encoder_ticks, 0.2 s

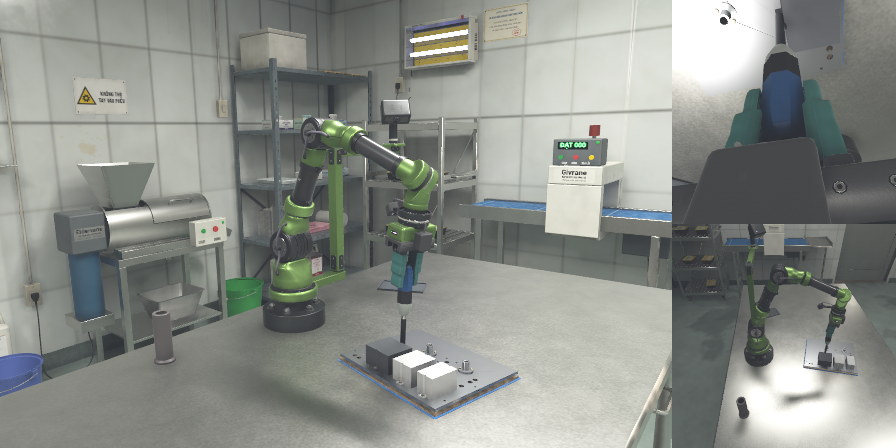R joints 0 17 -6 96 -27 91 -18, 378 -36 954, -16 -2 -99, -24 -97 5, 30. Camera 948 -901 1259, -65 74 -18, 75 66 -2
2047,2244,1985,3136,1740,3085,1844,30

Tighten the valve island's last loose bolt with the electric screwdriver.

2045,2247,1984,3148,1742,3066,1855,0
